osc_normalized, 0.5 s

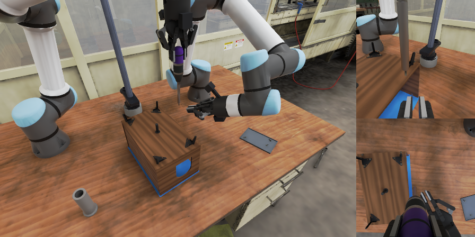R 354 104 1189, 0 1 -100, -3 100 1, 34. L 394 145 974, -79 -47 -40, -52 86 2, 8. Camera 861 -184 1394, -67 38 -64, 50 87 -2

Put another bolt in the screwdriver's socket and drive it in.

[0.606, -0.165, -0.002, 0.000, 0.000, 0.000, 0.44, 0.326, 0.419, -0.128, 0.370, -0.203, 0.274, 0.79]
